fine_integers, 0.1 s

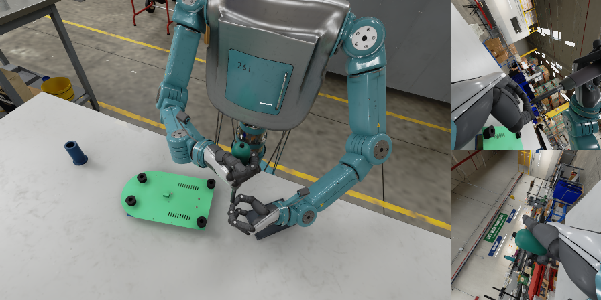R 488 120 1139, -39 80 45, 88 47 -7, 0, tips 66 96 78, 21 34 83, 4 29 65. L 511 66 941, -5 -95 32, -100 6 4, 0, tips 18 -39 106, 19 -51 108, 6 -44 70. Base. Camera 790 129 1490, -61 -19 -77, -38 92 7
48774,12004,113911,-6426,-9512,-9261,0,6553,9600,7780,2067,3424,8276,439,2935,6461,51096,6584,94076,9517,-9606,12731,0,1772,-3878,10594,1917,-5136,10767,628,-4355,7035,0,0,0

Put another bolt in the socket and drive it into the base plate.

48774,12022,113960,-6451,-9555,-9253,0,6450,9603,8035,2178,3478,6960,553,3449,5693,50952,6583,94109,9518,-9609,12732,0,1780,-3959,10593,1908,-5087,10774,621,-4359,7030,-1,2,0
